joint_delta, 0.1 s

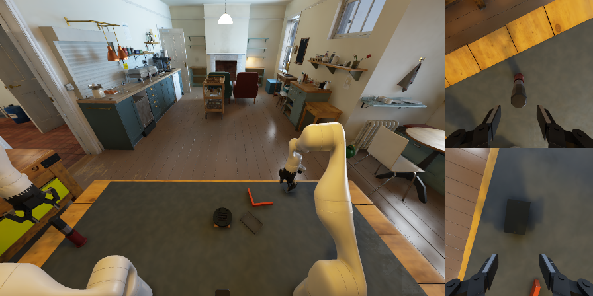R joints 1 43 17 87 -15 52 -50, 584 -407 89, 0 1 -100, -94 -34 0, 64. L joints -104 52 -93 85 52 95 132, 271 731 276, 0 0 -100, 91 -42 0, 57. Camera -72 0 843, 82 0 -58, 0 -100 0

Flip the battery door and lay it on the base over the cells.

R467536514446483524478500
